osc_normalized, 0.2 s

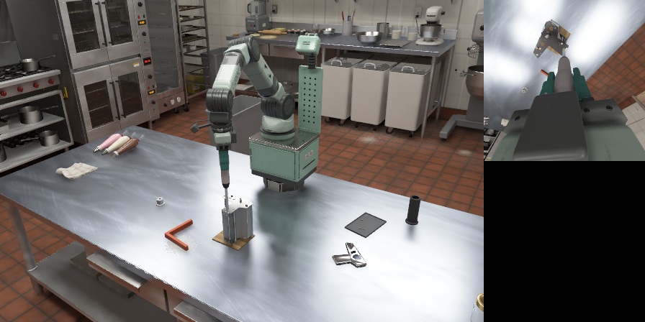R 533 82 340, 0 0 -100, 73 69 0, 34. Camera 1507 891 947, -72 -54 -43, -59 81 -4

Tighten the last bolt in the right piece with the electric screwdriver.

[0.000, 0.000, 0.000, 0.000, 0.000, 0.000, 1.00]
